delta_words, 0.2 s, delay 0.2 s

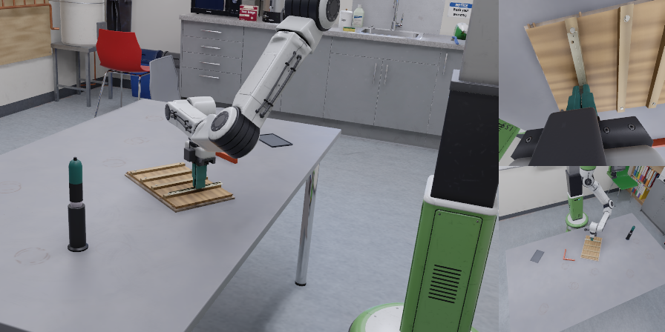R -107 640 1601, 1 100 0, -61 0 80, 7. Base. Camera 682, 2 34 94, 100 -7 0

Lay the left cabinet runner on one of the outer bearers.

R up 4 tipaway 0 close 3
